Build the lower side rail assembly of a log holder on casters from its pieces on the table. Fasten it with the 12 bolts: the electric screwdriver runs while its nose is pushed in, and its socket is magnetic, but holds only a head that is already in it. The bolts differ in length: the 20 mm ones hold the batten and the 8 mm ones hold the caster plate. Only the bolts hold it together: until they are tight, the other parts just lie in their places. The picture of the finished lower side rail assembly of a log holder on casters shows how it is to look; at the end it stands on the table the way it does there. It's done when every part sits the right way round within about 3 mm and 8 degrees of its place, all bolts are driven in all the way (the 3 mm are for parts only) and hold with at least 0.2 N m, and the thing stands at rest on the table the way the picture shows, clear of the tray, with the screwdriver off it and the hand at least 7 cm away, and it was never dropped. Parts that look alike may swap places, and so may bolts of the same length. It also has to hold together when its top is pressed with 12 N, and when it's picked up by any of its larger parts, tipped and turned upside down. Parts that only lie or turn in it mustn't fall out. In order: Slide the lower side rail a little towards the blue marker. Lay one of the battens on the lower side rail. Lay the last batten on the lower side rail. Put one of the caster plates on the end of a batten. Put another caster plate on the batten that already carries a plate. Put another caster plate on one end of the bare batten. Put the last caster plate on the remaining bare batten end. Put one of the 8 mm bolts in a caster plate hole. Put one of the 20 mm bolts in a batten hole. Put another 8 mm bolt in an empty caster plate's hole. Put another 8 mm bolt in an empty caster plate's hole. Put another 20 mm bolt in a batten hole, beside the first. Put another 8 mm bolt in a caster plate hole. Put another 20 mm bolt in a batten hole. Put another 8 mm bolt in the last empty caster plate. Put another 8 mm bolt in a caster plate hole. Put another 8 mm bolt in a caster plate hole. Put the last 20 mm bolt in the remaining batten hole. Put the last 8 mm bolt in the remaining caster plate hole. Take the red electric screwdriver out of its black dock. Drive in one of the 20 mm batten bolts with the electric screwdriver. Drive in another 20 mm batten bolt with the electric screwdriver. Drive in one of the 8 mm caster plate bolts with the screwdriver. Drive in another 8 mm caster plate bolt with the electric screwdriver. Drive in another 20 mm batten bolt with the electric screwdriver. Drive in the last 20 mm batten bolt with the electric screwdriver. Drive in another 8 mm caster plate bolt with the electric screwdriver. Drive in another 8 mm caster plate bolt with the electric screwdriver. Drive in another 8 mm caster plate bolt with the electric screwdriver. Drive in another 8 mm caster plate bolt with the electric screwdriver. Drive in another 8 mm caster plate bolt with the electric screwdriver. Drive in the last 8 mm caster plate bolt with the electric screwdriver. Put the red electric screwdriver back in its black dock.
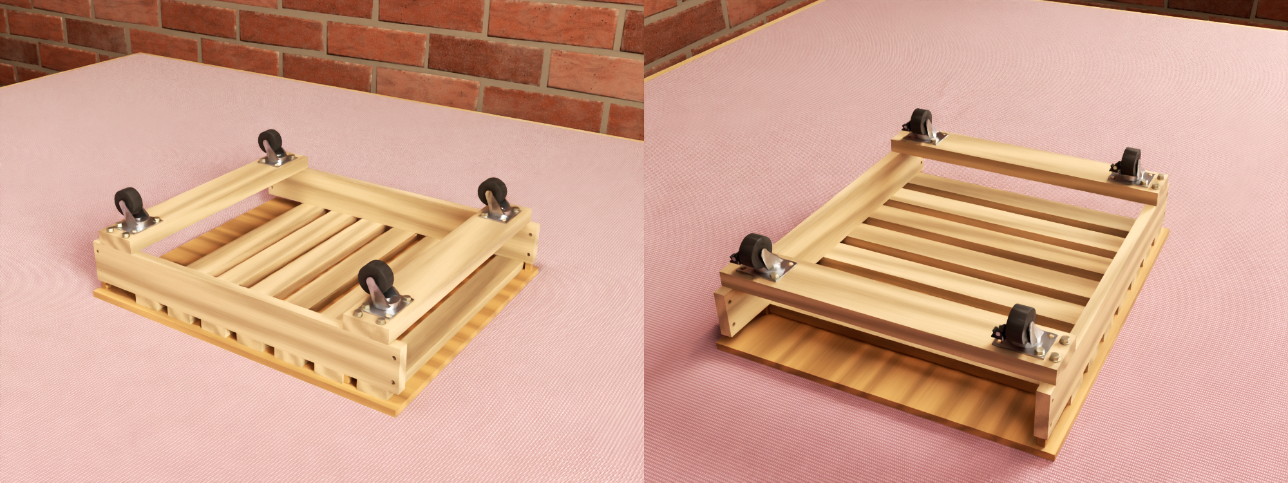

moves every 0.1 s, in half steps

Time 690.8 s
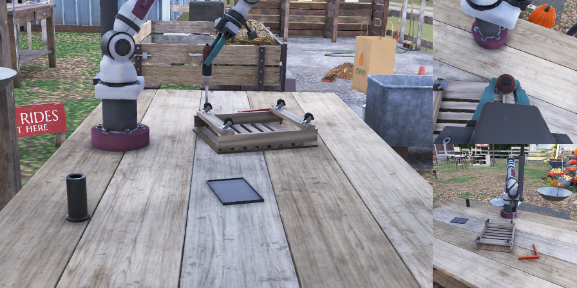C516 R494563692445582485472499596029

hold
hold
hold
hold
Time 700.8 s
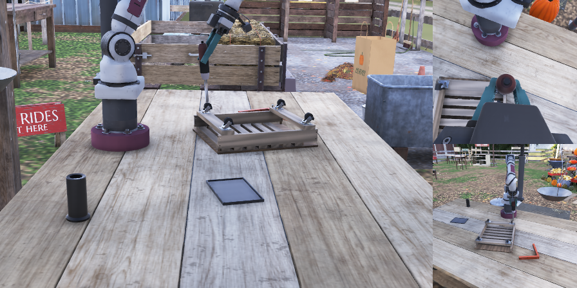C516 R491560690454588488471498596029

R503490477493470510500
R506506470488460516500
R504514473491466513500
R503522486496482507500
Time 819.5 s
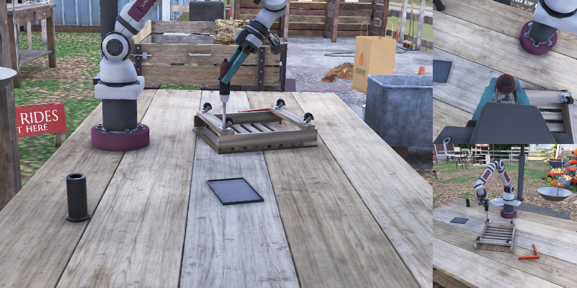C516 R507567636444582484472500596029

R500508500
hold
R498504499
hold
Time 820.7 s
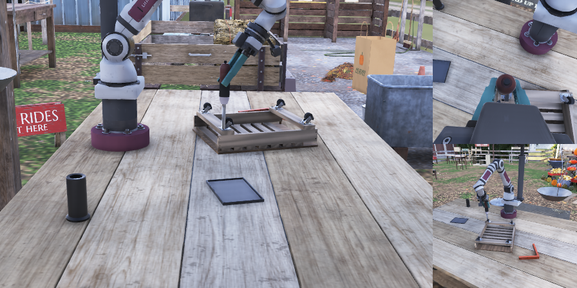C516 R507569636444581484472500596029

R498508499
R498510499
R498510499
hold
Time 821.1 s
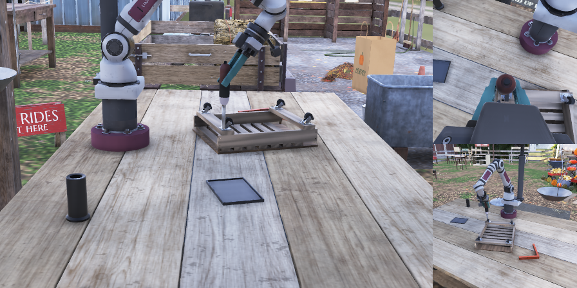C516 R507569636444581484472500596029

hold
hold
hold
hold
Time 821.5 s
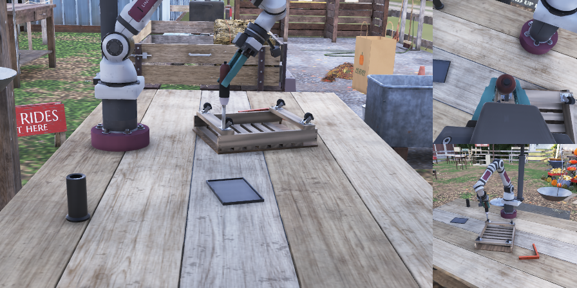C516 R507569636444581484472500596029

hold
R499508497
hold
R498508499
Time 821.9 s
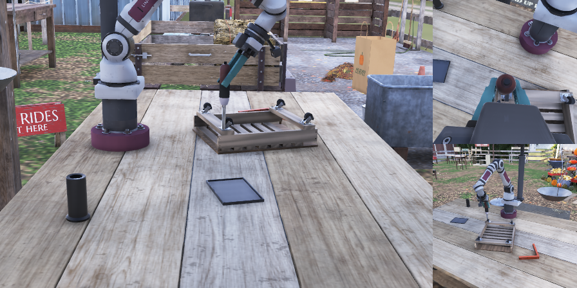C516 R507569636444581485472499596029

hold
hold
hold
hold
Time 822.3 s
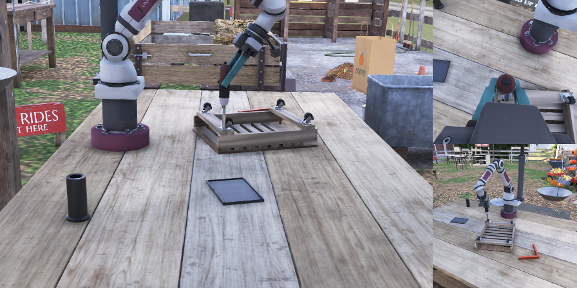C516 R507569636444582484472499596029

hold
hold
hold
hold
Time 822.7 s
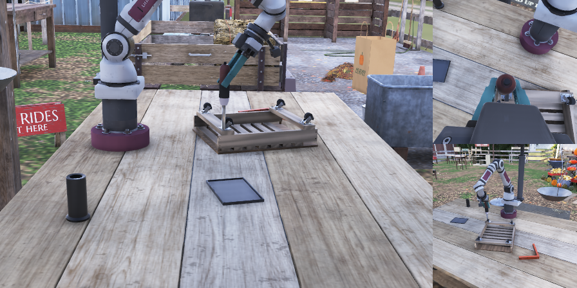C516 R507569636444582484472499596029

hold
hold
hold
hold
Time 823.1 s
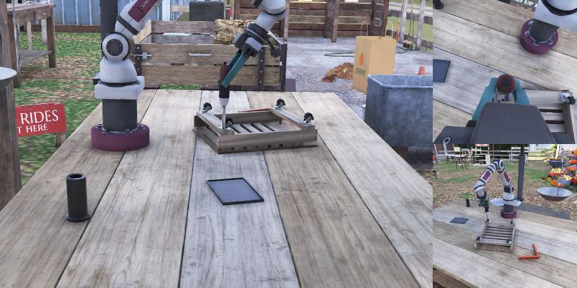C516 R507569636444582484472499596029

hold
hold
hold
hold
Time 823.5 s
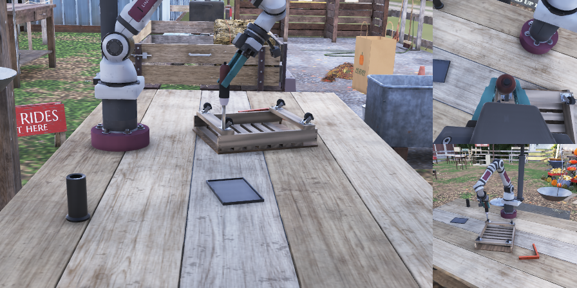C516 R507569636444582484472499596029

hold
hold
hold
hold
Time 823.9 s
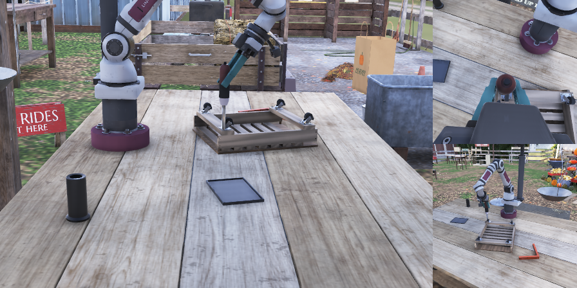C516 R507569636444582484472499596029

hold
hold
hold
hold
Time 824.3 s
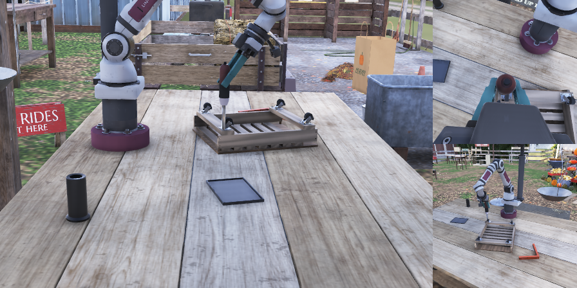C516 R507569636444582484472499596029

hold
hold
hold
hold
